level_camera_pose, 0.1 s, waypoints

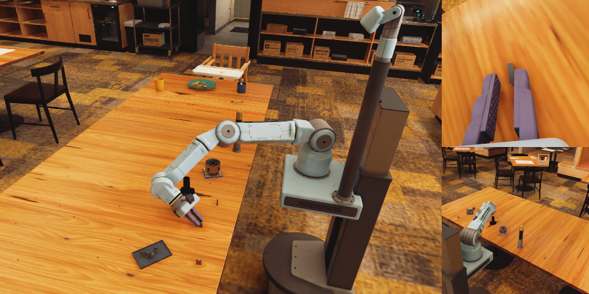R -52 862 936, 72 57 -39, -48 1 -88, 16. Base. Camera 881, 2 49 87, 100 -4 0
R487716484572557461452501412016 B500500500

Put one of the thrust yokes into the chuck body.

R487715484572558461452501412015
